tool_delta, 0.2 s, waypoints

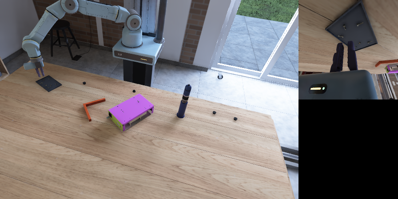R -637 767 993, 10 98 -19, 87 1 49, 11. Base. Camera 825, 5 69 73, 100 -7 0

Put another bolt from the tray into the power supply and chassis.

R524499525500501500500 B500500500
